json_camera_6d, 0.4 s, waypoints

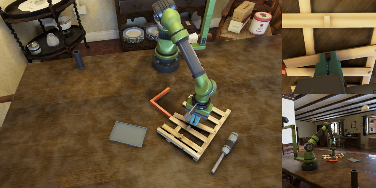R 233 117 845, 3 65 76, 86 37 -35, 8. Camera 1508, -4 -67 -74
{"arm": {"position": [0.233, 0.117, 0.845], "rotation": [0.508, -0.666, 0.546, 0.861, 0.368, -0.351], "gripper": 0.008}}

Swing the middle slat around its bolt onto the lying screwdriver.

{"arm": {"position": [0.233, 0.116, 0.844], "rotation": [0.508, -0.666, 0.546, 0.861, 0.369, -0.351], "gripper": 0.000}}
